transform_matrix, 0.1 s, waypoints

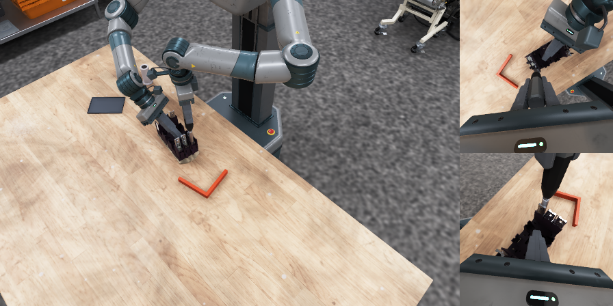R 576 239 70, -23 57 -79, 93 37 -1, 0. L 558 302 215, -2 1 -100, -50 -87 0, 29. Base. Camera 1005 968 1083, -41 -42 -81, -72 70 0
right matrix: -0.292 0.927 -0.233 0.576 0.734 0.374 0.566 0.239 0.612 -0.006 -0.790 0.070; gripper: 0.000
left matrix: 0.867 -0.498 -0.016 0.558 -0.498 -0.867 0.012 0.302 -0.020 -0.003 -1.000 0.215; gripper: 0.029
base: 0.000 0.000 0.000

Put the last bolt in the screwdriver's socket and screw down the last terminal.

right matrix: -0.292 0.928 -0.231 0.575 0.735 0.372 0.567 0.242 0.612 -0.004 -0.791 0.062
left matrix: 0.866 -0.500 -0.013 0.558 -0.500 -0.866 0.016 0.303 -0.019 -0.008 -1.000 0.208; gripper: 0.000
base: 0.000 -0.001 0.000
